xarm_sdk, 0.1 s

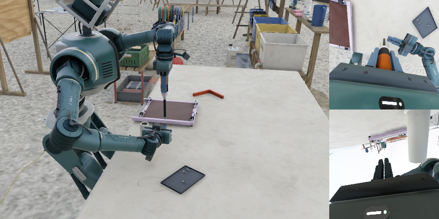R 386 -140 101, 9 98 -16, -100 9 -1, 4. L 386 -110 270, 0 0 -100, 0 -100 0, 30. Base. Camera 586 -1358 738, -14 90 -41, 99 16 1
right.set_servo_cartesian([385.5, -140.4, 100.9, -175.4, 81.0, -90.6])
right.set_gripper_position(31)
left.set_servo_cartesian([386.2, -109.6, 269.6, 179.9, -0.2, 0.1])
left.set_gripper_position(233)
base.move(0.0, 0.0, 0.0)

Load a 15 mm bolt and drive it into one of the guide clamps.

right.set_servo_cartesian([396.4, -165.6, 103.5, -158.1, 73.3, -72.1])
right.set_gripper_position(70)
left.set_servo_cartesian([390.6, -89.1, 269.4, 179.9, -0.2, 0.1])
left.set_gripper_position(0)
